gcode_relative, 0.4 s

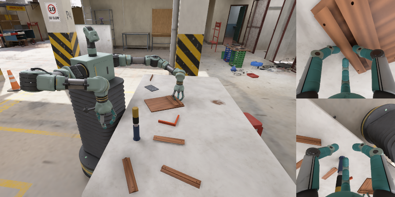R 415 -341 170, 0 0 -100, -45 89 0, 39, tips 0 -28 146, 24 14 147, -24 14 146. L 601 408 25, -1 2 -100, -70 -72 -1, 34, tips 0 28 147, 20 -13 146, -20 -12 146. Base. Camera 958 -850 702, -42 78 -47, 88 47 0

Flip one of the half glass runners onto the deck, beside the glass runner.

T1 G91 G1 X0.0 Y0.0 Z0.0 A0.0 B0.0 C0.0 S39.6
T2 G91 G1 X0.1 Y0.4 Z0.5 A0.0 B0.0 C0.0 S38.5
T2 M100 (thumb) 0.0 8.9 2.6
T2 M100 (index) 2.5 -5.5 1.1
T2 M100 (middle) -2.5 -5.2 1.0
